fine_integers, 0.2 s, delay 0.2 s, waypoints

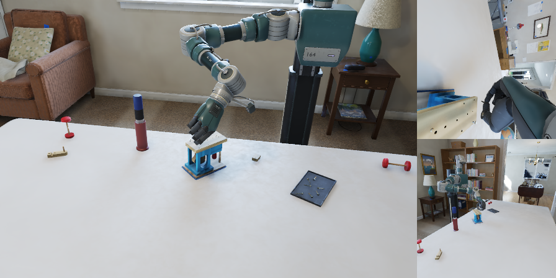R 576 -403 130, 3 -60 -80, 100 6 0, 0, tips 18 40 107, 19 53 108, 7 44 71, -10 41 63, -21 40 57. Base. Camera 1442 -235 662, -85 -12 -51, -15 99 1
57563,-40295,12955,17906,18970,-6022,0,1763,4024,10673,1887,5306,10824,679,4367,7061,-1008,4069,6278,-2146,3988,5680,0,0,0

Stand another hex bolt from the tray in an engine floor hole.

57511,-40261,12765,17815,19083,-5948,0,1726,4037,10650,1884,5138,10719,674,4375,7082,-1010,4067,6287,-2120,3990,5686,-7,33,-3
